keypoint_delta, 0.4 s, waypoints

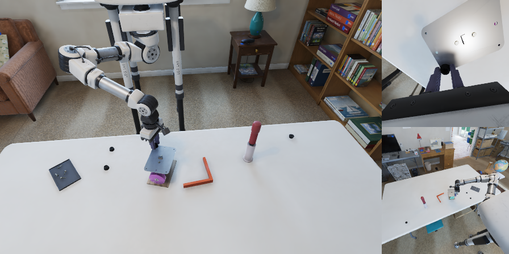R -169 741 673, 1 100 1, -41 2 -91, 23. Base. Camera 851, -1 69 73, 100 1 0

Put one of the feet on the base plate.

R500502500490500479510499521 B500500500
